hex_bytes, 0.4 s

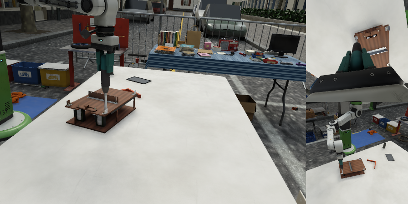R -165 241 939, 1 100 0, -88 1 47, 32. Base. Camera 1266, 2 36 93, 100 -7 0

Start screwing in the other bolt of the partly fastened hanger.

8098078207FC805A2AFFF800800800
